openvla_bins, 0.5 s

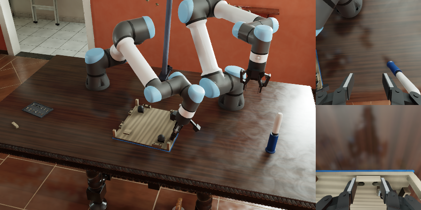R 82 143 1638, -33 72 62, -33 52 -78, 46. L 444 -80 1546, -1 83 56, 94 19 -27, 56. Camera 1075, 1 -83 -56

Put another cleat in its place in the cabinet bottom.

128 129 129 128 128 128 182 128 128 128 128 128 128 166
